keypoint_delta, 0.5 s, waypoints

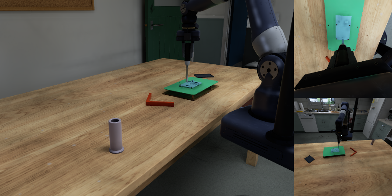R 204 212 1278, 0 100 -1, 95 -1 -30, 28. Base. Camera 417, 0 33 95, 100 1 0

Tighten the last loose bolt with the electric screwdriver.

R471499525527500491474500508 B500500500
